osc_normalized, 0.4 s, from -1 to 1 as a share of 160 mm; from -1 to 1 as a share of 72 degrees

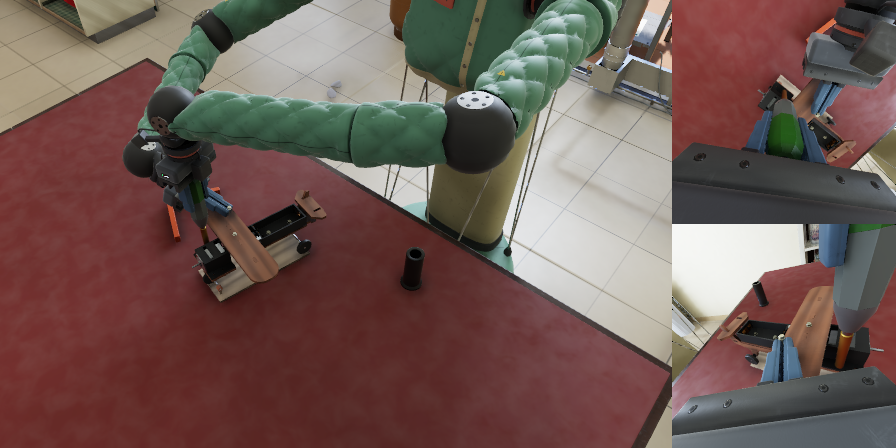R 750 -166 137, -24 91 -34, 97 26 0, 3. L 822 -151 233, 0 1 -100, -98 -21 -1, 33. Camera 1254 583 1057, -51 -44 -74, -65 76 0

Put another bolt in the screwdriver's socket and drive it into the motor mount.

[0.000, 0.000, 0.000, 0.000, 0.000, 0.000, 1.00, 0.000, 0.002, -0.003, 0.000, 0.000, 0.000, 0.64]
